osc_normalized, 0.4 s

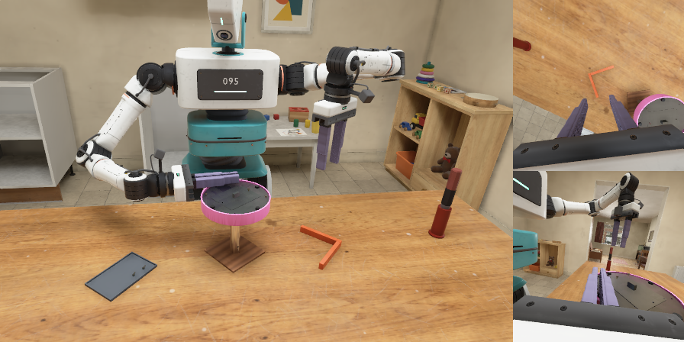R 377 -13 199, -10 100 1, 100 10 0, 6. L 440 230 269, 0 0 -100, 59 -81 0, 52. Base. Camera 1258 -123 655, -88 17 -44, 17 98 4

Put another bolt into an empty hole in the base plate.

[-0.006, 0.001, 0.001, -0.006, -0.005, -0.002, 0.67, 0.000, 0.000, 0.000, 0.000, 0.000, 0.000, 0.18, 0.000, 0.000, 0.000]
